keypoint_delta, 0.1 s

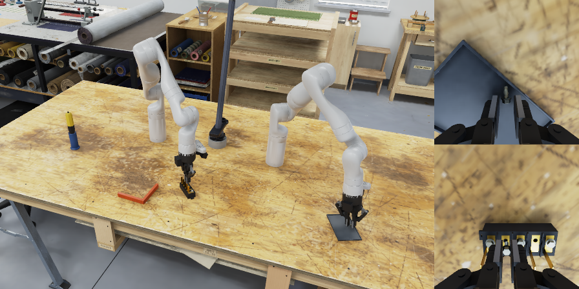R -102 1008 1346, 0 100 0, 46 0 -89, 8. L 577 1045 1124, 13 99 -11, 75 -17 -64, 16. Camera 1078, 2 53 85, 100 -3 0

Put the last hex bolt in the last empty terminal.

R500500500504500493497500507 L500500501495501503505499494
